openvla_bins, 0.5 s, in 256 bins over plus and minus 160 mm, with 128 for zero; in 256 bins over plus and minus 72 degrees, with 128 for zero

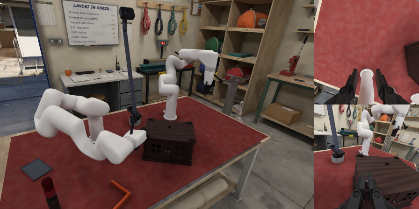R -82 150 954, 36 -26 90, 93 0 -37, 6. L 385 -118 1317, -5 91 42, -44 36 -82, 40. Camera 762, 5 -90 -42

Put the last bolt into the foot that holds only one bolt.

132 129 128 128 128 128 1 128 128 128 128 128 128 113
